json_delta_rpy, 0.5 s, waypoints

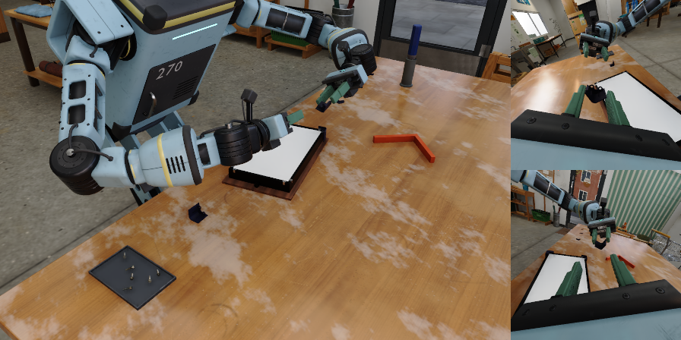R 507 -54 177, 0 99 -11, 88 6 48, 52. L 522 113 168, 0 -97 -24, -88 11 -46, 37. Base. Camera 1005 -856 645, -50 67 -55, 80 59 0

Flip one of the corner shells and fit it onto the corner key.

{"right": {"position": {"x": 10.1, "y": 19.9, "z": 6.0}, "rotation": {"roll": 6.1, "pitch": -1.1, "yaw": -0.2}}, "left": {"position": {"x": -2.0, "y": -61.2, "z": 12.0}, "rotation": {"roll": -11.9, "pitch": -1.1, "yaw": 0.1}, "grip": 0.32}}
